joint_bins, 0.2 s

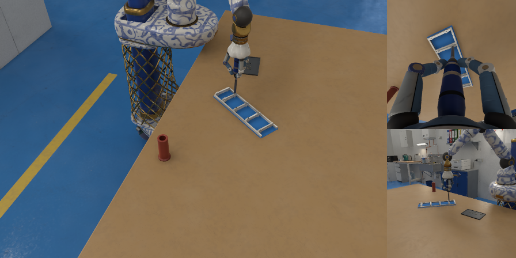R joints 31 34 -11 102 6 44 -47, 419 -310 138, -1 -3 -100, 100 2 -1, 20, tips 0 -18 145, 19 11 145, -13 8 145. Torso joints 534. Base. Camera 667 -1547 1056, -24 67 -71, 94 33 -1

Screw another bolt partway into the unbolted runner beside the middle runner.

128 128 128 130 128 127 128 32 128 128 128 128 128 128 128 128 128 128 128 128 128
